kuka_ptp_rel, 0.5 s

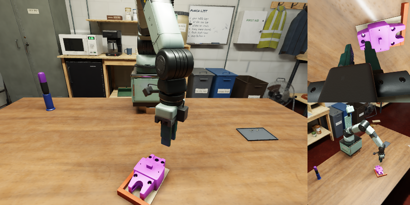R joints 8 47 18 100 -22 37 -34, 501 18 900, 0 1 -100, 83 -55 -1, 26. Camera 877 -56 1187, -91 6 -41, 5 100 3

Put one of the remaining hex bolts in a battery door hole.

PTP_REL {A1 -14.43, A2 -3.27, A3 -2.76, A4 6.00, A5 2.23, A6 -3.92, A7 16.93}
